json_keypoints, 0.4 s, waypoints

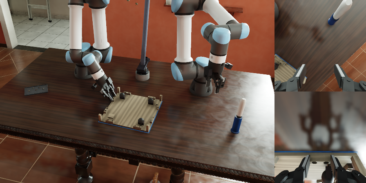R 325 -123 35, 3 50 -87, -100 6 0, 46. L 469 469 296, -1 0 -100, 77 64 -1, 63. Camera 1724 401 1075, -80 -20 -56, -25 97 1
{"right": {"points": [320.9, -182.3, 138.7, 357.8, -124.8, 34.8, 292.2, -120.7, 34.6]}, "left": {"points": [470.1, 468.4, 415.5, 500.9, 495.1, 295.3, 437.3, 442.1, 295.8]}}

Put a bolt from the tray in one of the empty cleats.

{"right": {"points": [321.1, -182.2, 138.9, 365.3, -125.2, 34.8, 284.8, -120.2, 34.6]}, "left": {"points": [470.1, 468.6, 415.6, 500.8, 495.2, 295.3, 437.3, 442.2, 295.8]}}
